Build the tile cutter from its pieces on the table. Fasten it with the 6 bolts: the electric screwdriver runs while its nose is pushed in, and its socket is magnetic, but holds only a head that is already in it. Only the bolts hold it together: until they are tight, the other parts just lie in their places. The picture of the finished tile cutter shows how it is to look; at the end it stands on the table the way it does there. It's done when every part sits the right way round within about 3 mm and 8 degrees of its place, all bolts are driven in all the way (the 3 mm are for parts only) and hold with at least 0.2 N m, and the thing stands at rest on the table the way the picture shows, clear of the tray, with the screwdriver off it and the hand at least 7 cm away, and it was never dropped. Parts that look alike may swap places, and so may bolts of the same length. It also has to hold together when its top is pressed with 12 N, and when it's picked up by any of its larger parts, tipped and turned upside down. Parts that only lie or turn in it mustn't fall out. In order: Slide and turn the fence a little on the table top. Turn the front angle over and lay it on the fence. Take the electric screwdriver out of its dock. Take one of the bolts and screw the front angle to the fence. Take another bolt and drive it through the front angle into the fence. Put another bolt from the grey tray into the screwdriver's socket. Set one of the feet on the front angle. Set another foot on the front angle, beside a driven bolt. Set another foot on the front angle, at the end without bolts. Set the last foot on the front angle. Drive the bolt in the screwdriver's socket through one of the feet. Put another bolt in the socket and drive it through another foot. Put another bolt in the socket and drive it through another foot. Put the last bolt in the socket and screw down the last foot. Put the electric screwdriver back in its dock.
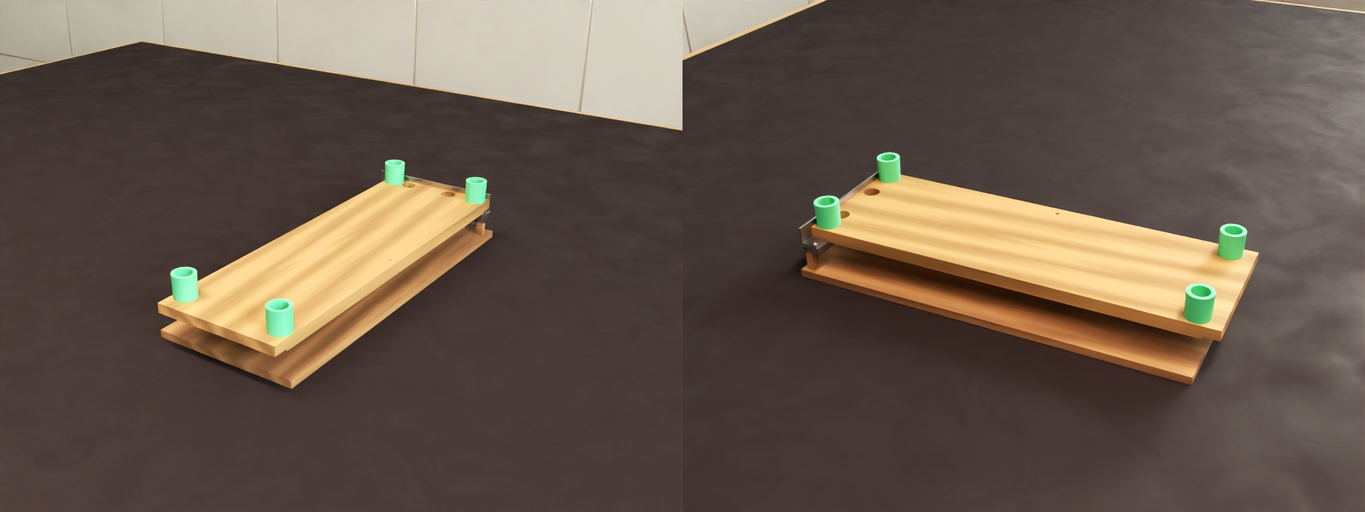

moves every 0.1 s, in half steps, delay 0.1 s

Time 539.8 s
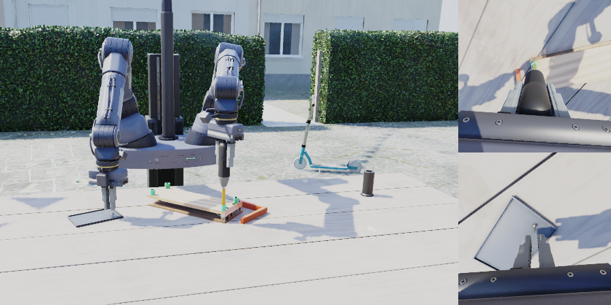C513 R407626585501600500597499477010e406505634 L497587581499600499432500573036e499507658

R501506503500506500500
R500512504499510502500
R502518505499514502500
R503520506500514500500
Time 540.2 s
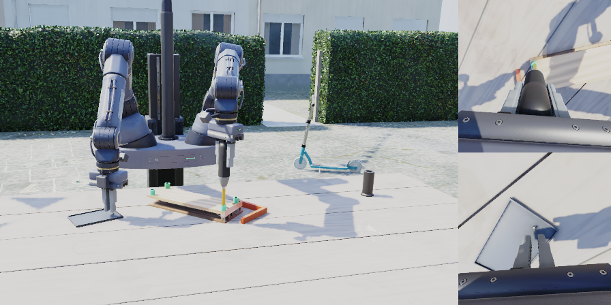C513 R407628586500600500596500470010e408506633 L497587581499600499432500573036e499507658

R503520506500510500500
R502514505
R500508504
R499504502
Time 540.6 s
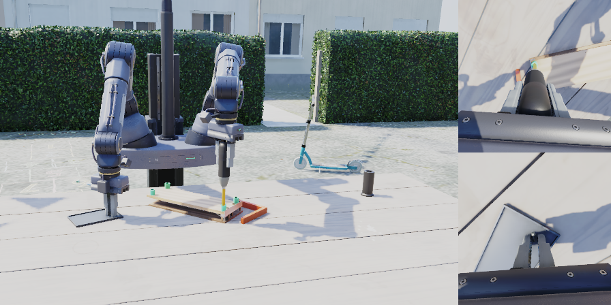C513 R407632587500600500594500466010e409508632 L497587581499600499432500573036e499507658

hold
R499502502500500500490
hold
hold
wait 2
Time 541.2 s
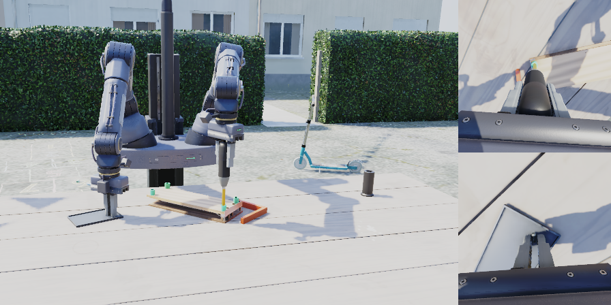C513 R407632587500600500594500466002e409508632 L497587581499600499432500573036e499508657

hold
hold
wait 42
R499490502
R501478503
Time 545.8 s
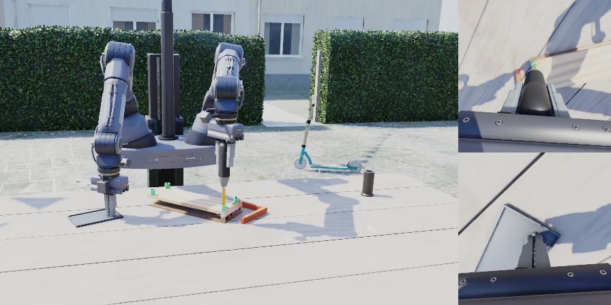C513 R407631587500600500594500466002e409508632 L497587581499600499432500573036e499508657

R516462504503504495500
R537452507509510489500
R560454511513516482500
R576462513515518477500
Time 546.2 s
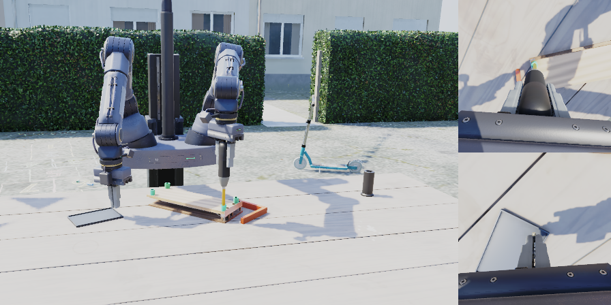C513 R415622588508600505591494459002e407503635 L497587581499600499432500573036e499507658

R584470513518520476500
R585474511521522475500e505510491
R585476511523520476500
R589478513523520476500
